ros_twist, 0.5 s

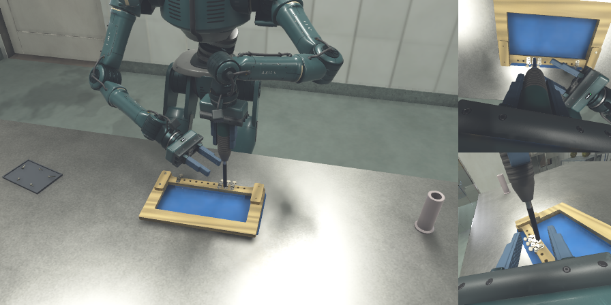R 473 134 81, 34 90 -26, 94 -35 1, 44. L 490 176 185, -1 0 -100, -14 -99 0, 35. Base. Camera 1361 393 832, -77 -18 -61, -23 97 0

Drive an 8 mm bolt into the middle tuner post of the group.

right_twist: {linear: {x: 0.000, y: 0.000, z: 0.000}, angular: {x: 0.00, y: 0.00, z: 0.00}}
right_gripper: {position: 0.044}
left_twist: {linear: {x: 0.000, y: 0.000, z: -0.009}, angular: {x: 0.00, y: 0.00, z: 0.00}}
left_gripper: {position: 0.001}
cmd_vel: {linear: {x: 0.000, y: 0.000}, angular: {z: 0.000}}
